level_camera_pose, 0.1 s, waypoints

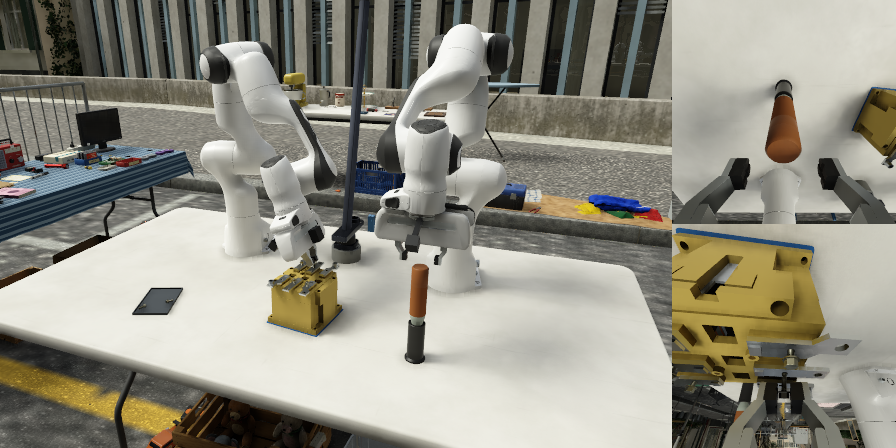R -67 543 1195, 35 93 -15, 36 1 93, 11. L 181 430 960, 0 100 0, -93 0 36, 60. Camera 689, 0 35 94, 100 0 0
R483636549535593485536501593011 L545608490500600500407500536060

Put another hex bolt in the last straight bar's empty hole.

R483636549535593485536501593000 L545608490500600500407500536061
